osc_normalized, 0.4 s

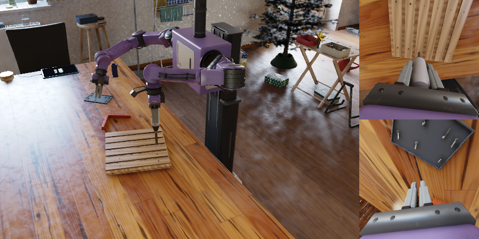R 544 -287 70, 31 22 -92, -95 9 -30, 10. L 411 267 191, 0 0 -100, -32 -95 0, 37. Base. Camera 883 1519 987, -37 -77 -52, -90 43 0

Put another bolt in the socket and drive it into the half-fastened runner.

[0.051, -0.310, -0.069, 0.070, 0.324, -0.580, 0.79, 0.000, 0.000, 0.000, 0.000, 0.000, 0.000, 0.42, 0.000, 0.000, 0.000]
